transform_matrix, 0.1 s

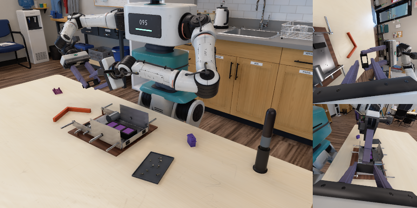R 370 -127 182, 0 79 -62, 100 0 0, 59. L 369 -101 192, 0 -89 -45, 1 -45 89, 46. Base. Camera 990 831 577, -67 -61 -42, -67 75 -1
right matrix: -0.003 1.000 -0.002 0.370 0.619 0.004 0.785 -0.127 0.785 0.001 -0.619 0.182; gripper: 0.059
left matrix: 1.000 0.006 -0.001 0.369 0.001 -0.454 -0.891 -0.101 -0.006 0.891 -0.454 0.192; gripper: 0.046
base: 0.000 0.000 0.000

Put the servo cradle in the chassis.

right matrix: -0.003 1.000 -0.002 0.369 0.619 0.004 0.786 -0.127 0.786 0.001 -0.619 0.182; gripper: 0.048
left matrix: 1.000 0.006 0.001 0.370 0.004 -0.454 -0.891 -0.115 -0.005 0.891 -0.454 0.184
